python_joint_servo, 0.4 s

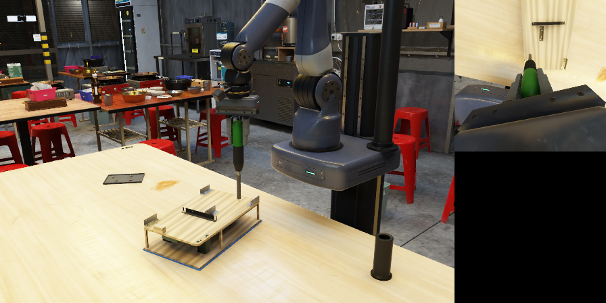R joints 8 12 121 0 47 -43, 330 -40 1031, 0 -1 -100, 57 -82 1, 30. Torso joints 588. Base. Camera 1016 822 1332, -57 -77 -29, -79 61 -3
arm.servo_j([0.145, 0.215, 2.104, -0.004, 0.828, -0.742])
arm.gripper.move(0.030)
torso.move(0.588)
base.move(0.000, 0.000, 0.000)

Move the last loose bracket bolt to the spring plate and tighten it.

arm.servo_j([0.136, 0.254, 2.059, -0.005, 0.838, -0.249])
arm.gripper.move(0.000)
